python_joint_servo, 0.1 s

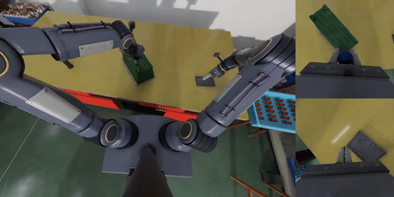R joints 16 39 -23 81 17 65 94, 473 -396 858, 1 36 -93, 68 -68 -26, 2. L joints -10 15 19 108 -41 44 34, 478 87 1035, 47 -12 -87, -26 -97 0, 35. Torso joints 480. Base. Camera 30 2 1470, 39 2 -92, 5 -100 0
right.servo_j([0.283, 0.673, -0.407, 1.408, 0.303, 1.128, 1.647])
right.gripper.move(0.002)
left.servo_j([-0.166, 0.268, 0.329, 1.888, -0.712, 0.764, 0.589])
left.gripper.move(0.035)
torso.move(0.480)
base.move(0.000, 0.000, 0.000)

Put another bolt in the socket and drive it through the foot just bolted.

right.servo_j([0.322, 0.634, -0.300, 1.463, 0.390, 1.208, 1.499])
right.gripper.move(0.000)
left.servo_j([-0.163, 0.275, 0.325, 1.894, -0.715, 0.753, 0.593])
left.gripper.move(0.000)
